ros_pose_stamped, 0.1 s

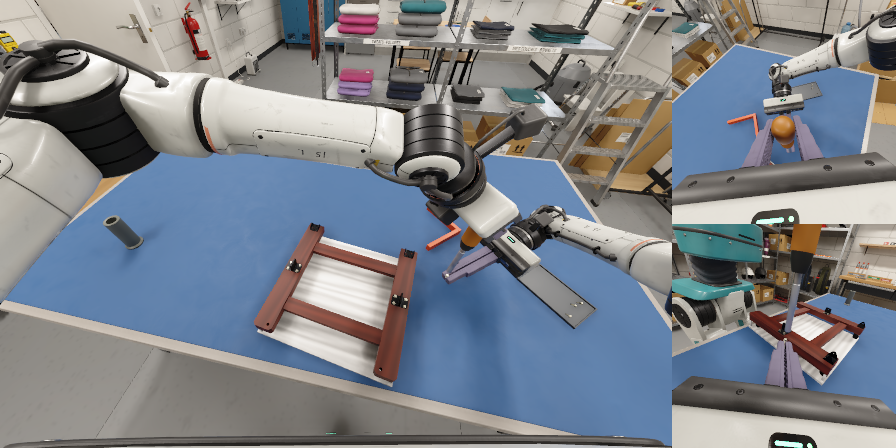R 420 -261 94, -35 88 -31, 93 37 0, 2. L 423 -262 277, 25 -66 -71, -93 -36 0, 35. Base. Camera 148 -1 586, 66 0 -75, -1 -100 0
right_pose: {position: {x: 0.4202, y: -0.2613, z: 0.0945}, orientation: {x: -0.456, y: -0.671, z: -0.328, w: 0.485}}
right_gripper: {position: 0.0018}
left_pose: {position: {x: 0.4225, y: -0.2623, z: 0.2769}, orientation: {x: 0.761, y: -0.524, z: 0.315, w: 0.220}}
left_gripper: {position: 0.0349}
base: {forward: 0.0000, left: 0.0000, turn_left: 0.000}

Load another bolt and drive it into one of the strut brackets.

right_pose: {position: {x: 0.4200, y: -0.2612, z: 0.0946}, orientation: {x: -0.456, y: -0.670, z: -0.329, w: 0.485}}
right_gripper: {position: 0.0000}
left_pose: {position: {x: 0.4220, y: -0.2646, z: 0.2681}, orientation: {x: 0.759, y: -0.525, z: 0.314, w: 0.220}}
left_gripper: {position: 0.0001}
